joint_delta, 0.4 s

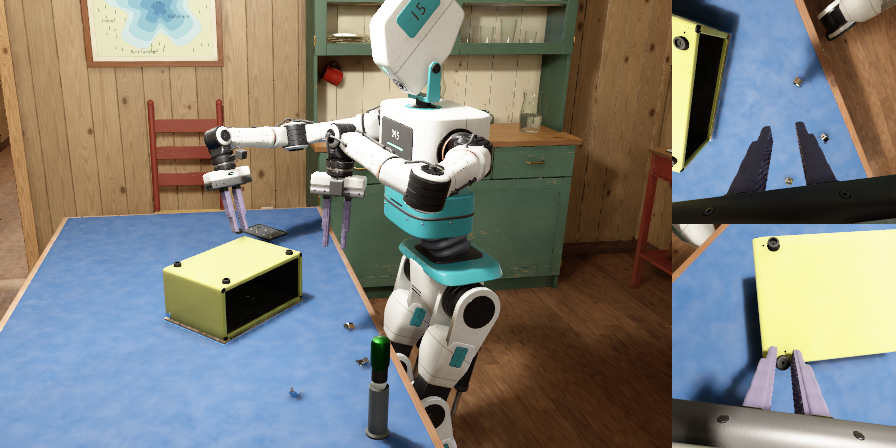R joints 77 30 -69 64 95 -94 103, 553 -149 183, -13 35 -93, 93 36 0, 19. L joints 88 46 -77 123 90 -105 138, 386 193 241, 9 9 -99, -88 47 -4, 32. Torso joints 376. Base. Camera 906 1672 829, -31 -89 -33, -94 33 1

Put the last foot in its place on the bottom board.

R504499503501501494503494 L545494459504513491493500 T492 B500500500
